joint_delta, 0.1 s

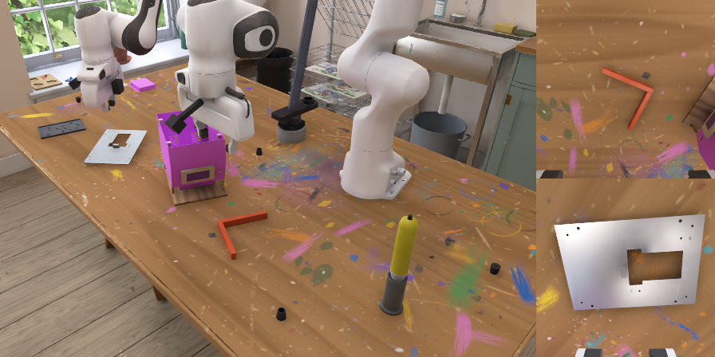R joints 6 -2 0 149 -3 35 -120, 485 -314 164, -4 -3 -100, -78 -63 5, 30. L joints 6 -10 3 136 1 54 8, 527 286 291, 0 0 -100, 0 -100 0, 80. Camera 1031 974 735, -58 -61 -54, -73 69 0

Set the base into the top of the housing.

R499503498509496487466500
